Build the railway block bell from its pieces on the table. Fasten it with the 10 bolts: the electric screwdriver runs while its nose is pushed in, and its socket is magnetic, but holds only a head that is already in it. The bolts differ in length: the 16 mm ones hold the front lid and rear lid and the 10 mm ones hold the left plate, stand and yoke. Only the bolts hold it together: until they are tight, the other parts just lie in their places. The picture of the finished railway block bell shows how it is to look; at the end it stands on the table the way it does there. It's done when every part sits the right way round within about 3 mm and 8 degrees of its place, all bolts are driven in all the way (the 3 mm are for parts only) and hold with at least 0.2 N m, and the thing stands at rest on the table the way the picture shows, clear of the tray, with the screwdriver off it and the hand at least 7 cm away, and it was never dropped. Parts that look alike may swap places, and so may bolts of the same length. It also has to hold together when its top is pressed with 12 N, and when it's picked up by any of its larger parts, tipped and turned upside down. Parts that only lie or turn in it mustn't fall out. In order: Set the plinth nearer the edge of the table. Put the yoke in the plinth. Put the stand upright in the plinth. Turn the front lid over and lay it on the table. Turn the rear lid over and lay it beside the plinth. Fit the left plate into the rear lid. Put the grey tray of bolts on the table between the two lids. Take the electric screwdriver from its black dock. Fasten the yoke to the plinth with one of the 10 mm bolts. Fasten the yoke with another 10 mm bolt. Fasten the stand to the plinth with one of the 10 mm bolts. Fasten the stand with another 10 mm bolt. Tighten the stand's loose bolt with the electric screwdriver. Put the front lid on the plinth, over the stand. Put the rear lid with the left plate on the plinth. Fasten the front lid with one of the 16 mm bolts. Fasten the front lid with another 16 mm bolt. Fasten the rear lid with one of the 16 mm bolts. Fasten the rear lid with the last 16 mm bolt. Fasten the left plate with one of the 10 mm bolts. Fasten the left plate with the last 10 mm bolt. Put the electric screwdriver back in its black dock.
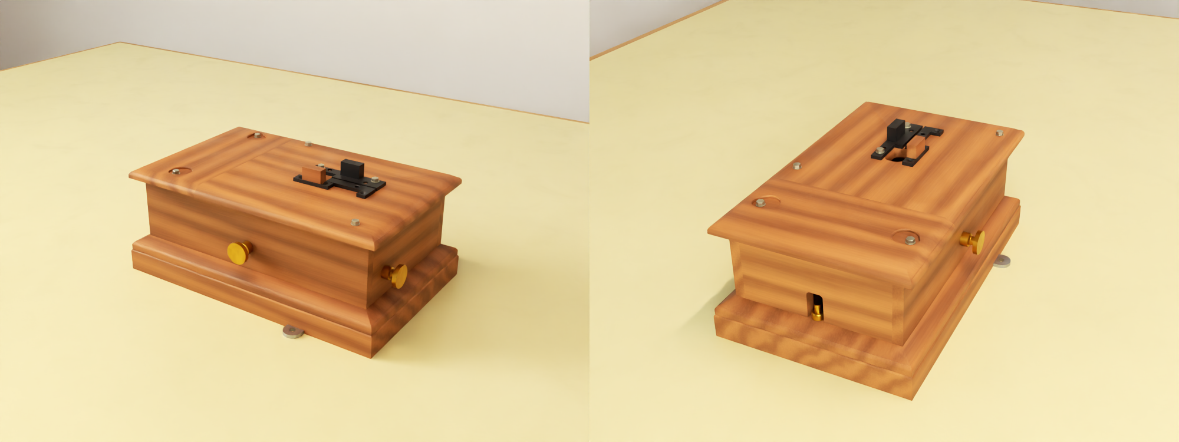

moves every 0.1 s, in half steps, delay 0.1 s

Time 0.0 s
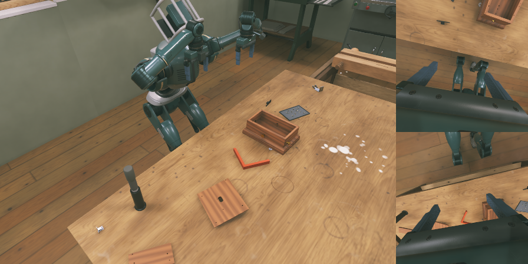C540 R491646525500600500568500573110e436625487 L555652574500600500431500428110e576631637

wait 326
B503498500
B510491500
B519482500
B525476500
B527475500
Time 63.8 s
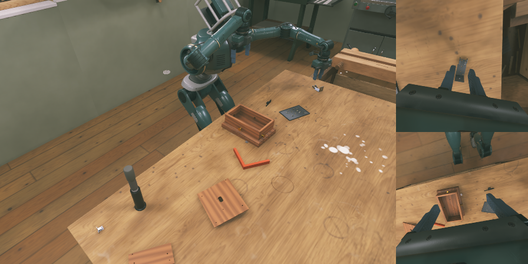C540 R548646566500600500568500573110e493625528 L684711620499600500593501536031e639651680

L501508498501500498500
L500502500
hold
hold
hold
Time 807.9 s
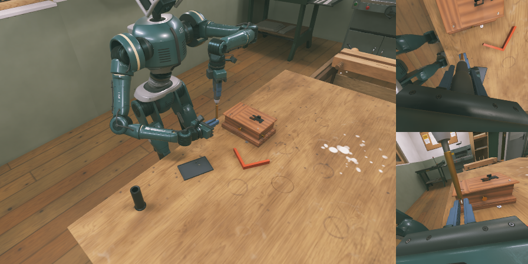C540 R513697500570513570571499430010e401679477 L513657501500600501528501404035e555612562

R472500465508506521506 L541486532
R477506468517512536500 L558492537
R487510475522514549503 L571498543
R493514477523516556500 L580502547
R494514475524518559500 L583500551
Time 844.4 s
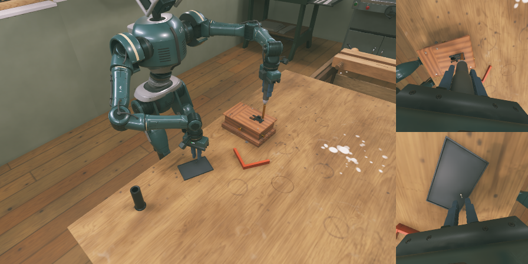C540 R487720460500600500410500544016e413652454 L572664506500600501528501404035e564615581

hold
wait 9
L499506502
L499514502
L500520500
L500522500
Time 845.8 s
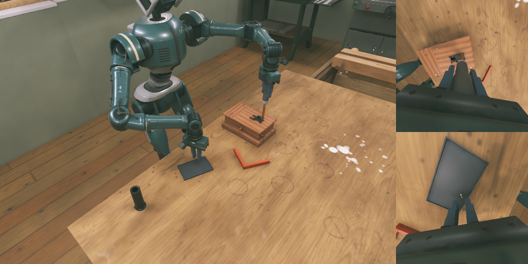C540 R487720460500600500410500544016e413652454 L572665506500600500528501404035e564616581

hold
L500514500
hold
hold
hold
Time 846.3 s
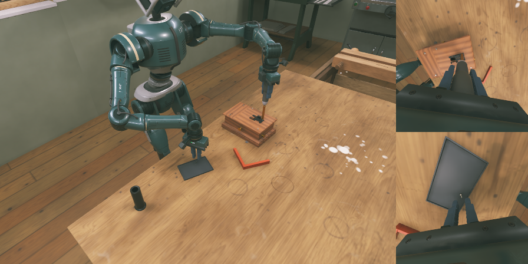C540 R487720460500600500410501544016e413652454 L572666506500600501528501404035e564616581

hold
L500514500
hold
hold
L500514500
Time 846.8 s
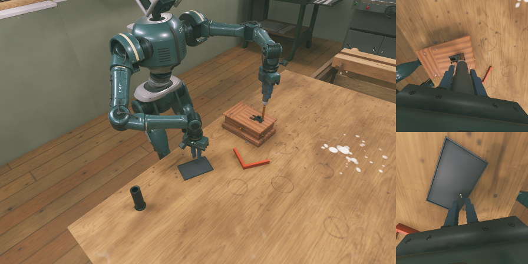C540 R487720460500600500410501544016e413653454 L572666506500600501528501404035e564616581

hold
L500514500
hold
L500514500
hold
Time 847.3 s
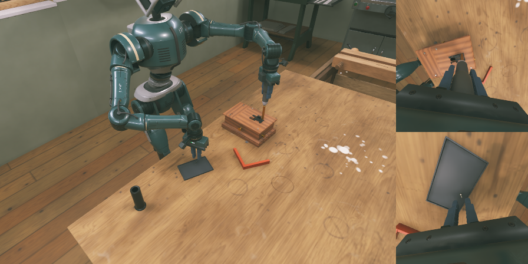C540 R487720460500600500410501544016e413652454 L572666506500600501528501404035e564616581

L500516500
hold
L500514500
hold
hold
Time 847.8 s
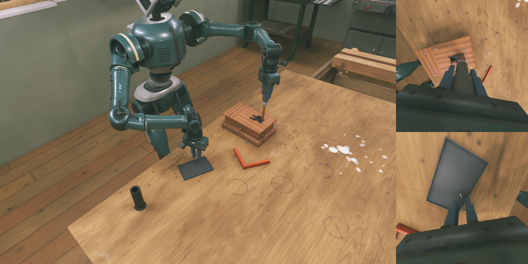C540 R487720460500600500410501544016e413652454 L572666506500600501528501404035e564616581

L500514500
hold
hold
L500514500
hold
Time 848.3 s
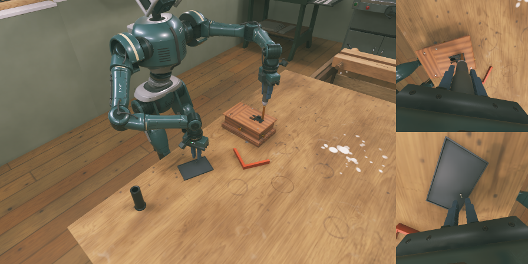C540 R487720460500600500410501544016e413652454 L572667506500600501528501404035e564617581

L500514500
hold
L500514500
hold
L500516500
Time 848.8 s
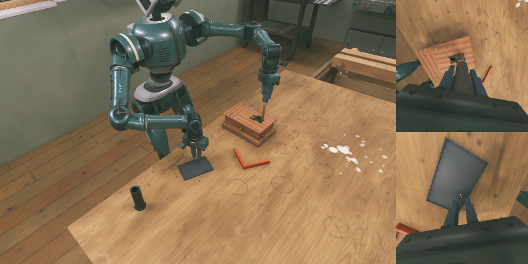C540 R487720460500600500410501544016e413652454 L572667506500600501528501404035e564617581

hold
hold
L500514500
hold
hold
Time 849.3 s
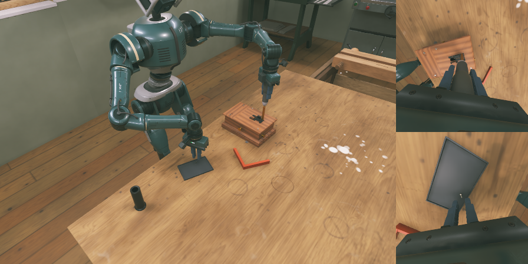C540 R487720460500600500410501544016e413652454 L572667506500600501529501404035e564617581

hold
hold
hold
Le500528500
Re500496496
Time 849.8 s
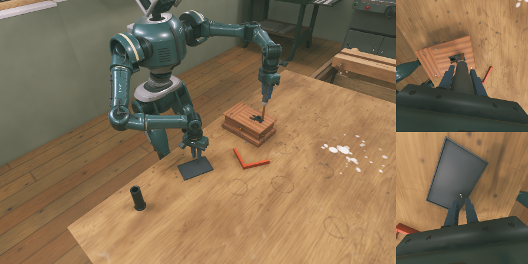C540 R487720460500600500410501544016e413652454 L572667506500600501528501404035e564617581

hold
hold
hold
hold
hold
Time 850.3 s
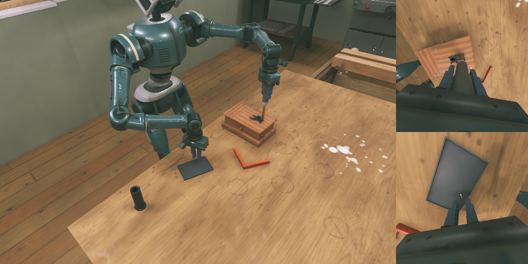C540 R487720460500600500410501544016e413652453 L572667506500600501528501404035e564618580

hold
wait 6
R499502497500500500503
R497508492
R494514484500500500492
R490522478501500503500
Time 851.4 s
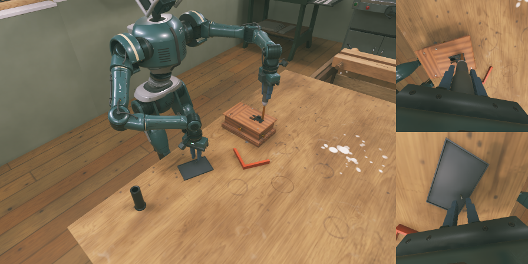C540 R486721459501600499410501544019e412652453 L572667506500600501528501404035e564618580

R490526478
R494524489
R499516497
R501508498
hold
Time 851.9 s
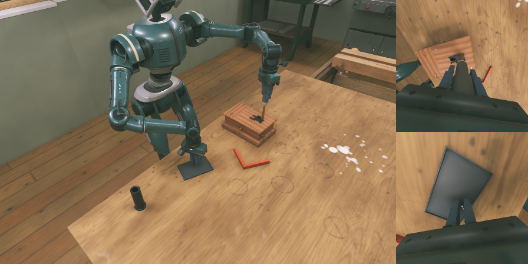C540 R485726456499600500410499544011e412653454 L572667506500600501528501404035e564618580

hold
R502500501500500500489
hold
hold
hold
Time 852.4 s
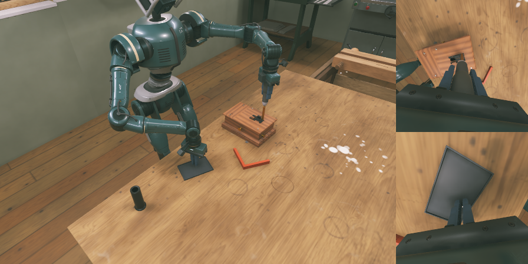C540 R485726456500600500410500544006e412653454 L572667506500600501528501404035e564618580

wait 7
R501496498
R501490498
R502488496
R503492493
R503500488
R505508489
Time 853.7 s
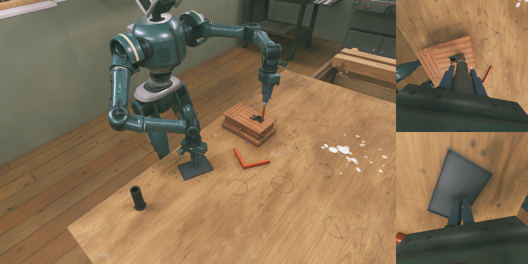C540 R485724455500600500410500544006e412652453 L572667506500600501528501404035e564618580

R503512493
R501512498
R500510500
R500504500500500500515
R501502498500500500506
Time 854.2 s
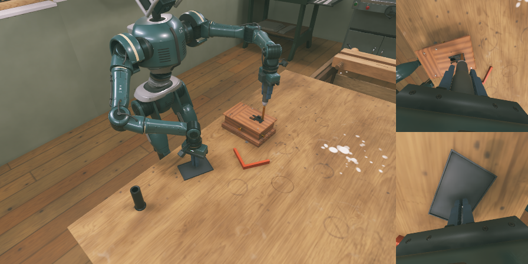C540 R486726454499600500410500544006e413653454 L572667506500600501528501404035e564618580

hold
hold
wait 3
R502494501
R503484503500500500503
R507478510
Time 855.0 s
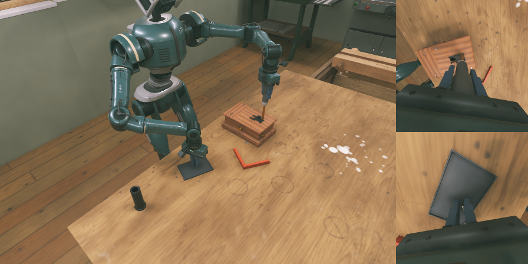C540 R486726454499600500410500544012e413653454 L572667506500600501528501404035e564618580

R510478518
R512482521
R510486518
R506492511
R503498503500500500504
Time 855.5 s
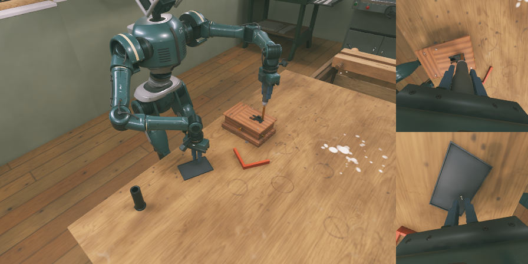C540 R488721458500600500410500544015e414652453 L572667506500600501528501404035e564618580

hold
R503502499500500500497
hold
hold
hold
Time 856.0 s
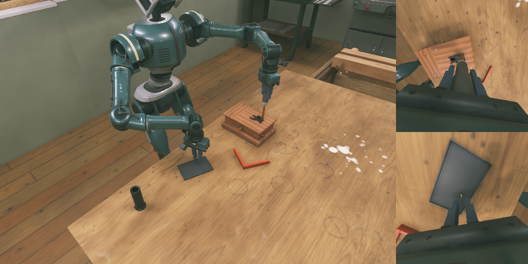C540 R488720459500600500410500544016e414652453 L572667506500600501528501404035e564618580

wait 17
R500502500500500500495
R500508500
R500516500500500500497
R500524500
R499528502
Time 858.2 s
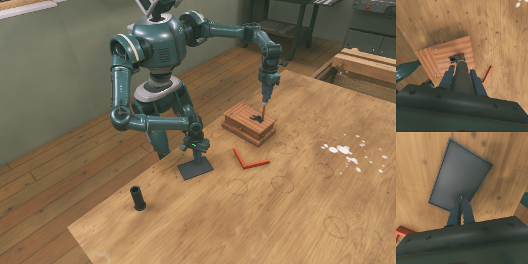C540 R488723459500600499410500544008e414653454 L572667506500600501528501404035e564618580

R499524502
R501516498
R501512498
hold
R503504499500500500492
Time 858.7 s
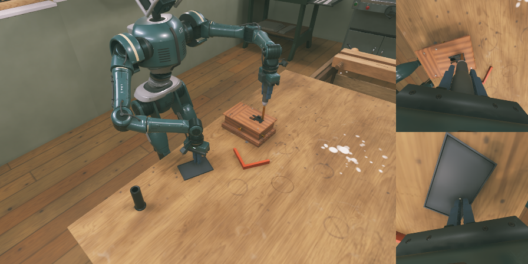C540 R488727459500600500410500544008e415655455 L572667506500600501528501404035e564618580

hold
hold
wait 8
R500504500
hold
R500494500 L500510500
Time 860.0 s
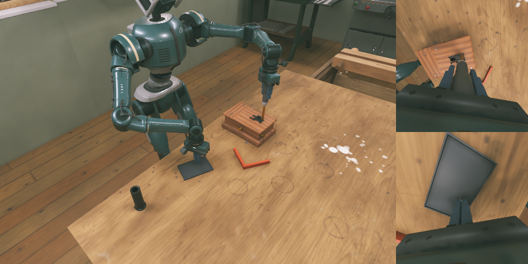C540 R488726459500600499410500544002e415655455 L572667506500600501528501404035e564618580

R498482499502498501500 L500504500
R503464499501494498500 L500498500
R505452504502486495500 L500494500
R510460516506472487500 L500486500
R514476522508458482500 L500476500
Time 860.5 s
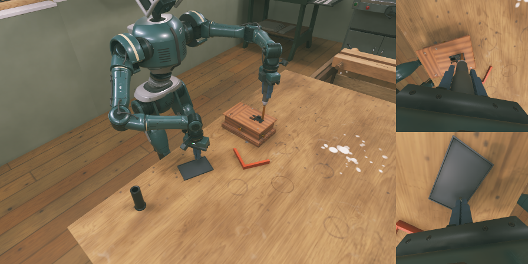C540 R488719460503600501407502537002e413652453 L572666506500600501528501404035e564618580

R518486528513448477500 L497460501
R519488531513444475500 L491456500
R520488533512442473500 L483462499
R520488533511442470500 L473470497
R519488531508444468500 L458480496
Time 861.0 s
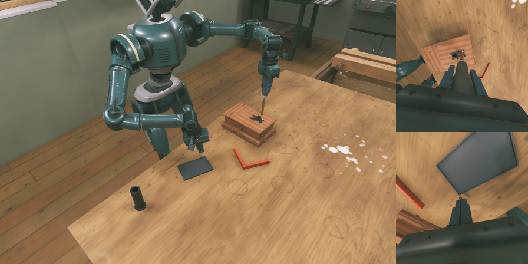C540 R493715468520596517403522490002e408651452 L569657506500600501528501404035e564614580

R521486531502446466500 L443486494
R521486531499446462500 L434490494
R521486531500448461500e484500502 L430490495
R519486531501448459500 L428490494
R518484532498448460500 L426490493
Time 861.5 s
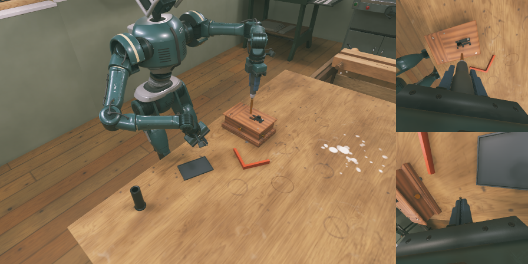C540 R499711476538586534431550448002e404651453 L554654505500600501528501404035e563613578

R518484532495452458500 L426490493e491490481
R519482531492454455500 L428490494e490480478
R519484531491456452500 L430490495
R520482529488458449500 L428488494
R518486532488460449500 L428492494
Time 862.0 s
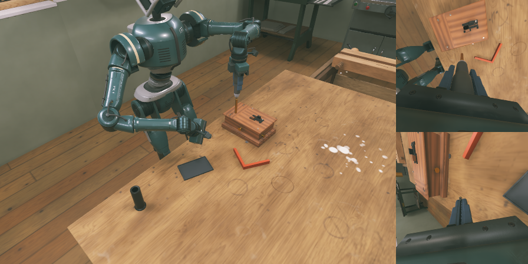C540 R503707484552570548482564425002e401654455 L535651503500600501528501404035e561610573

R518482532488460449500 L433490494
R517482530486464448500 L439492494
R517482530485466445500 L444494497
R517484530482470443500 L451496496
R517484530480474443500 L462498496
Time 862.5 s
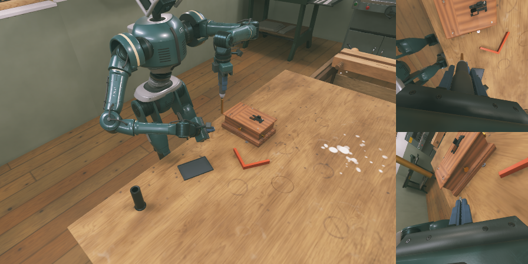C540 R508702493564547561541546422002e400664462 L517650501500600501528501404035e556608564

R515482529480478443500 L475504497
R516482527480478443500 L483512499
R515484524482480448500 L491514500
R512488521487484457500 L497510501
R508492517490490469500 L500504500
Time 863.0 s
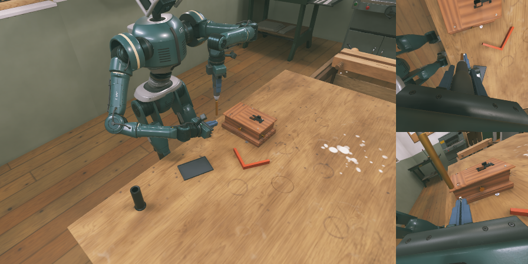C540 R512698499569526567567510427002e400672469 L513652501500600501528501404035e555609562

R504494511493494481500
R502498505497496492500
R500500500499498497500
R500500500
hold
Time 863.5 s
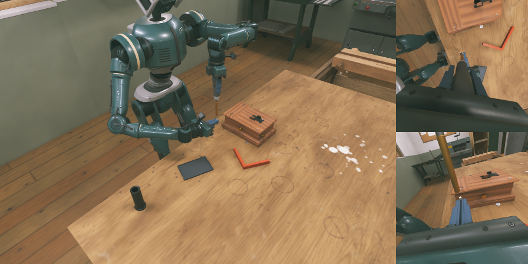C540 R513697501569520569571498430002e401675472 L513653501500600501528501404035e555610562

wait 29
L500502500
L500510500
L501518498
L503518499
L500514500
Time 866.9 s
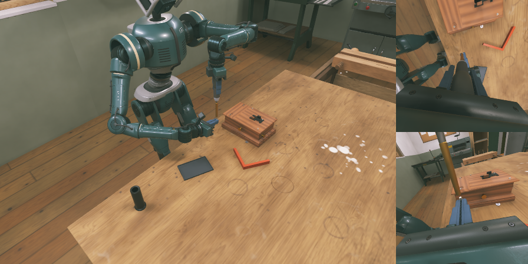C540 R513697501569521569571499430002e401675472 L513656501500600501528501404035e555611562

L500512500
L500510500
R500496500 L500512500
hold
L499508502
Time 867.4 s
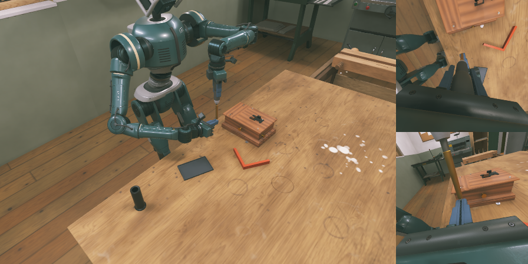C540 R513698501569521569571499430002e401675472 L513658501499600501528501404035e555613562

hold
hold
L500504500
L500500500
L500498500
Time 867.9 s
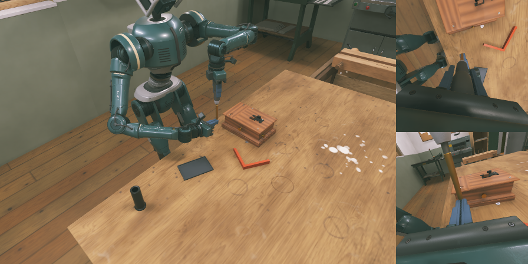C540 R513697501569522569571499430001e401675472 L513658501500600501528501404035e555613562

L500498500
L500498500
hold
hold
hold
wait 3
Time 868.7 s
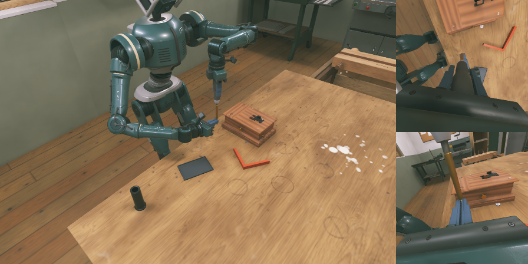C540 R513697501569521569571499430002e401675472 L513657501500600501528501404035e555612562

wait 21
R500500500500500500514
R500500500500500500508 L499496502
L499492502
L500490500
hold
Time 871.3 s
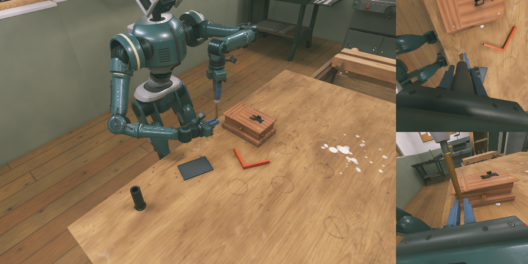C540 R513697501569521569571499430009e401675472 L513657501500600501528501404035e555612562

hold
R498500499
R493498492 L506494507
R483494484 L514490513
R469492471496500505500 L530488520
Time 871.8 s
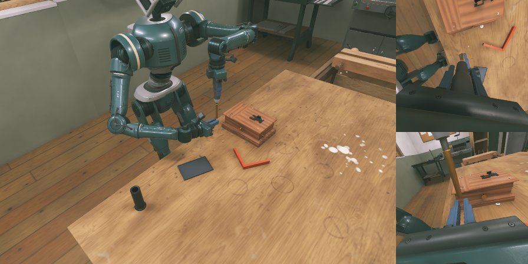C540 R512697500569521569571499430009e401675472 L514656501500600501528501404035e555612562

R456488461489500510500 L548488526
R448486455481500518500 L568494524
R443486452476500524500 L582502522
R431486444468500532500 L591506522
R418484434463498538500 L595506523
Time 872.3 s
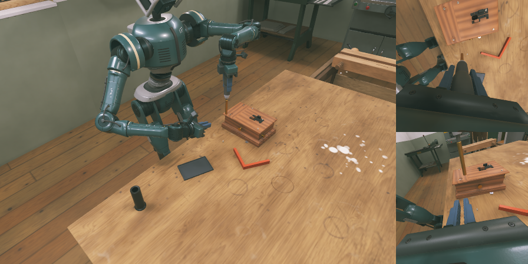C540 R501694490566537565571498430009e391664464 L528655507499600501528501404035e561612573

R413480430460498541500 L597506524
R411478429459500543500 L597506524
R410478426459500543500 L590504523
R409478426459500543500 L579504520
R409476426459498543500 L560510514
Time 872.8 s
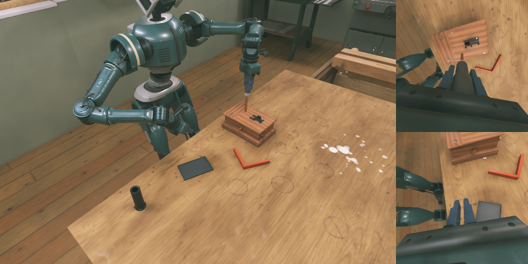C540 R478689472544578544572499430009e380642455 L553657513499600501528501404035e565614586

R410476426459498543500 L543516511
R420478433463500538500 L524516506
R430478442467500533500 L508514501
R442482454474498528500
R455486464479498521500
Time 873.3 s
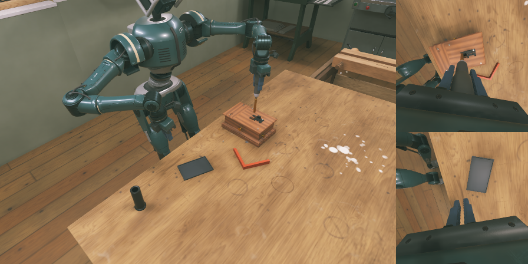C540 R457682453513598512572499430009e375631454 L563661516499600501528501404035e566615590

R470492475486500516500
R482494485491500509500 L500498500
R492498494
hold
hold
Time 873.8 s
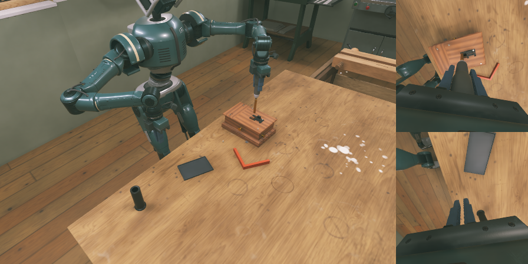C540 R449680447501600500572499431009e374630454 L563661515500600501528501404035e566616590

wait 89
L499498502
R506502505500504500500 L500496511
R513506510500510500505 L500494524
R526514520500522500500 L501490547
R540520529500532500500 L503486567
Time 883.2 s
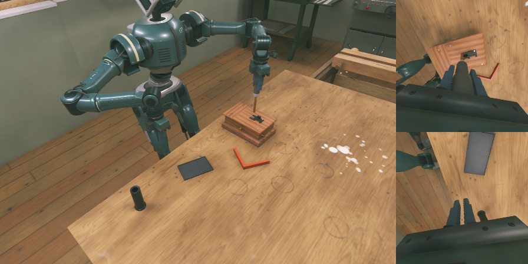C540 R451681448501600500570500428011e376631453 L563661518500600501528501404035e566616592

R556526541500544500500 L504484588
R566532548500554500500 L503484600
R575538554500560500500 L504482607
R578538555500560500500 L504482607
R580538556500562500505 L505484601
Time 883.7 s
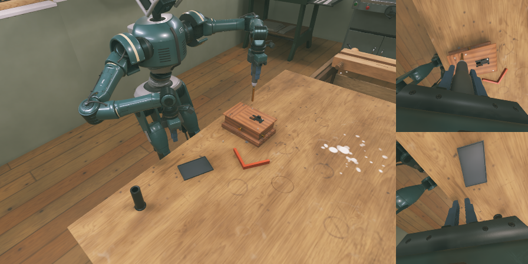C540 R465688459501600500535500406014e391642451 L564657541500600500528500404035e566615615

R579538553500562500500 L504486592
R579538553500562500500 L503488576
R579536553500564500497 L503488561
R579538553500564500500 L502492540
R579538553498562499500 L501494522
